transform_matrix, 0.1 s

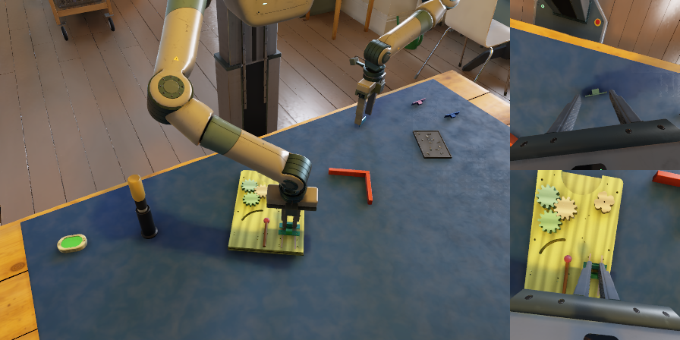R 588 -231 798, -17 12 -98, 56 83 0, 17. L 283 279 795, 0 -1 -100, -39 92 -1, 69. Base. Camera 1210 -671 1736, -64 34 -69, 47 88 0
right matrix: -0.814 0.556 -0.169 0.588 0.543 0.831 0.117 -0.231 0.206 0.004 -0.979 0.798; gripper: 0.017
left matrix: -0.921 -0.389 0.002 0.283 -0.389 0.921 -0.006 0.279 0.001 -0.007 -1.000 0.795; gripper: 0.069
base: 0.000 0.000 0.000

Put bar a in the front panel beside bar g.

right matrix: -0.814 0.556 -0.169 0.589 0.543 0.831 0.117 -0.233 0.206 0.004 -0.979 0.797; gripper: 0.000
